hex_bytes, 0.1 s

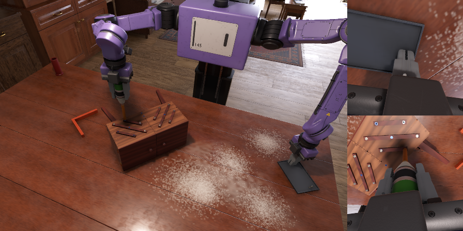R -179 496 629, -1 100 -1, -99 -1 12, 37. L 532 768 538, -3 100 -1, -19 0 98, 2. Base. Camera 785, 2 69 73, 100 -3 0

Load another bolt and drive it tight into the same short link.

802808805800800800B658018007DD800800800FFF800800800
